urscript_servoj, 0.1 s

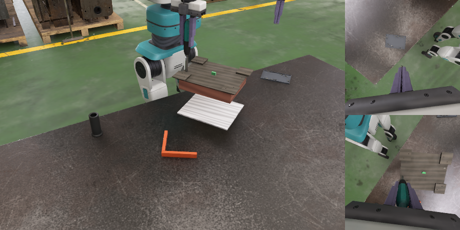R joints 114 55 -98 115 -73 95 -46, 394 -239 316, 0 -1 -100, 96 27 0, 27. L joints 69 73 -55 110 -91 106 -15, 400 390 262, -1 1 -100, -76 -65 0, 2. Torso joints 402. Base. Camera 1230 -1031 802, -61 52 -59, 65 76 0
servoj([1.9963, 0.9640, -1.7128, 2.0111, -1.2705, 1.6642, -0.8007]) # right
rq_move(202) # right
servoj([1.2040, 1.2788, -0.9617, 1.9121, -1.5893, 1.8545, -0.2661]) # left
rq_move(252) # left
set_torso([0.402])
set_base([0.000, 0.000, 0.0000])

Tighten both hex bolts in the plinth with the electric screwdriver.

servoj([1.9536, 0.9672, -1.6592, 2.0069, -1.2777, 1.6875, -1.2240]) # right
rq_move(221) # right
servoj([1.2029, 1.2805, -0.9618, 1.9138, -1.5891, 1.8532, -0.2661]) # left
rq_move(255) # left
set_base([0.000, 0.000, -0.0003])
